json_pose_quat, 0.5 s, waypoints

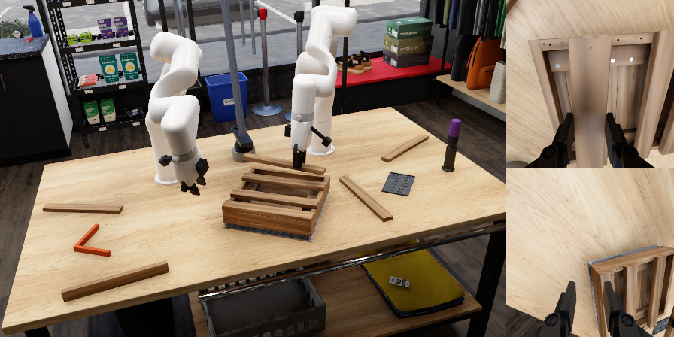R 498 -264 205, -31 17 -94, -70 62 34, 33. L 398 112 168, 7 -11 -99, 78 -61 12, 37. Camera 1753 -375 946, -85 20 -49, 26 96 -6
{"right": {"position": [0.498, -0.264, 0.205], "rotation": [0.106, 0.410, -0.895, -0.142], "gripper": 0.033}, "left": {"position": [0.398, 0.112, 0.168], "rotation": [0.063, 0.898, 0.435, 0.008], "gripper": 0.037}}

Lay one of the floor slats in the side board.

{"right": {"position": [0.553, -0.358, 0.154], "rotation": [0.128, 0.517, -0.842, -0.089]}, "left": {"position": [0.388, 0.122, 0.136], "rotation": [-0.002, 0.885, 0.465, 0.000], "gripper": 0.028}}
